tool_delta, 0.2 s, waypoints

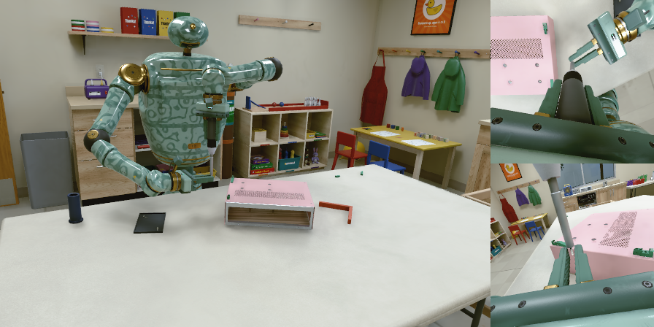R -116 462 1283, 86 5 50, 51 0 -86, 10. L -107 304 1291, 0 100 -1, -96 0 29, 33. Base. Camera 600, 1 30 95, 100 -4 0

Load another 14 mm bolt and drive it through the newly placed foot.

R500500500500500500505 L500500499500500500467 B500500500
